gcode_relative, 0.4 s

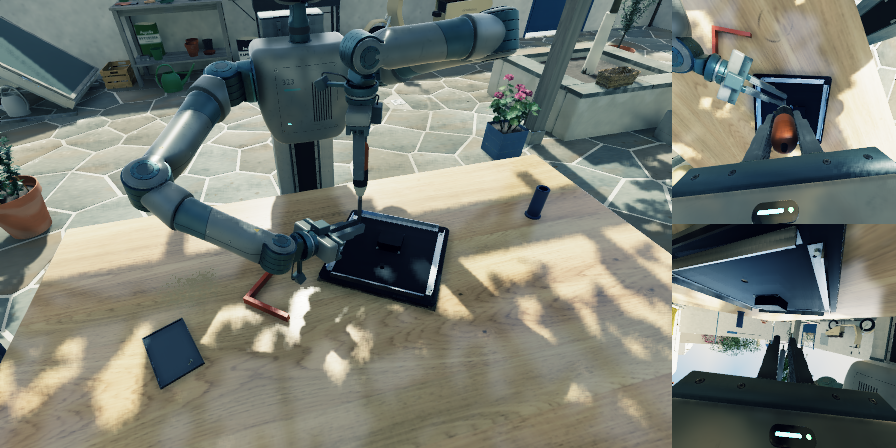R 528 37 119, -48 83 -29, -87 -50 1, 15. L 521 45 289, 0 0 -100, -92 40 0, 35. Base. Camera 1224 -180 743, -74 17 -64, 25 97 -3

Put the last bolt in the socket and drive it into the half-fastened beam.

T1 G91 G1 X3.0 Y-5.8 Z-0.9 A0.0 B0.0 C0.0 S16.2
T2 G91 G1 X0.0 Y0.0 Z0.0 A0.0 B0.0 C0.0 S0.0
